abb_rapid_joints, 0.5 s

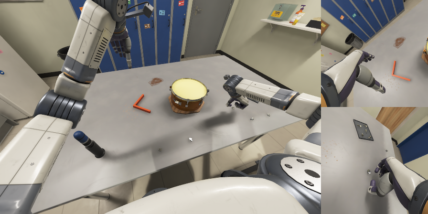R joints 62 80 -77 91 52 -94 123, 440 -620 35, 4 -1 -100, -30 -95 0, 14, tips 17 26 107, 17 67 108, 6 43 74, -10 40 66, -21 39 59. L joints 82 -4 -39 77 27 -114 44, 621 -28 346, 0 0 -100, -100 0 0, 96, tips 15 12 123, 21 -106 124, 4 -106 125, -13 -107 122, -28 -104 102. Torso joints 605. Base. Head -17 48. Camera 126 -24 555, 64 -20 -74, -30 -95 0
T_ROB_R: MoveAbsJ [61.6,79.7,-76.5,91.3,51.8,-93.5,123.3], vmax, fine, tool0;
T_ROB_R: g_MoveTo 14.3;
T_ROB_R: Set_thumb [17.3,25.9,106.7];
T_ROB_R: Set_index [17.5,67.1,107.8];
T_ROB_R: Set_middle [6.2,43.4,74.2];
T_ROB_R: Set_ring [-9.6,40.1,66.1];
T_ROB_R: Set_little [-21.4,39.4,59.3];
T_ROB_L: MoveAbsJ [82.4,-4.2,-39.2,76.8,26.6,-114.2,43.7], vmax, fine, tool0;
T_ROB_L: g_MoveTo 96.0;
T_ROB_L: Set_thumb [15.0,12.0,123.1];
T_ROB_L: Set_index [21.1,-105.6,124.2];
T_ROB_L: Set_middle [4.0,-106.2,125.3];
T_ROB_L: Set_ring [-12.6,-106.9,121.5];
T_ROB_L: Set_little [-28.1,-104.4,102.2];
Set_torso [604.8];
Set_base [0.0,0.0,0.0];
Set_head [-17.3,47.6];

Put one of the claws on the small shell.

T_ROB_R: MoveAbsJ [60.0,74.8,-77.0,83.2,51.5,-91.8,120.9], vmax, fine, tool0;
T_ROB_R: g_MoveTo 15.0;
T_ROB_R: Set_thumb [17.2,25.9,106.7];
T_ROB_R: Set_index [17.4,67.2,107.9];
T_ROB_R: Set_middle [6.2,43.4,74.3];
T_ROB_R: Set_ring [-9.4,40.2,65.6];
T_ROB_R: Set_little [-21.2,39.5,59.3];
T_ROB_L: MoveAbsJ [82.4,-4.2,-39.2,76.7,26.7,-114.2,43.7], vmax, fine, tool0;
